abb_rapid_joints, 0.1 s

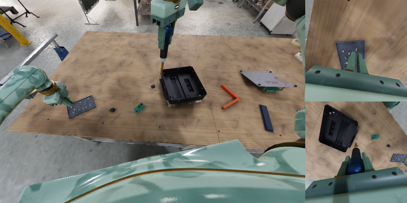R joints 118 29 -91 89 146 -120 64, 519 -130 325, 1 1 -100, -62 79 0, 34. L joints 56 52 -50 84 100 -110 -30, 519 389 43, -1 0 -100, 100 4 -1, 8. Torso joints 280. Base. Head -11 59. Camera 156 -13 538, 50 -10 -86, -19 -98 0
T_ROB_R: MoveAbsJ [117.7,29.0,-90.8,89.4,146.1,-120.0,64.1], vmax, fine, tool0;
T_ROB_R: g_MoveTo 34.0;
T_ROB_L: MoveAbsJ [55.5,52.0,-49.6,83.7,100.0,-109.8,-30.1], vmax, fine, tool0;
T_ROB_L: g_MoveTo 7.6;
Set_torso [279.8];
Set_base [0.0,0.0,0.0];
Set_head [-11.0,59.4];

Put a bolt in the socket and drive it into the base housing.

T_ROB_R: MoveAbsJ [117.9,29.0,-90.8,89.4,146.2,-120.0,64.1], vmax, fine, tool0;
T_ROB_R: g_MoveTo 0.4;
T_ROB_L: MoveAbsJ [54.6,51.8,-49.5,83.5,98.6,-108.4,-31.0], vmax, fine, tool0;
T_ROB_L: g_MoveTo 8.8;
Set_base [0.0,0.3,0.0];
Set_head [-11.0,59.3];
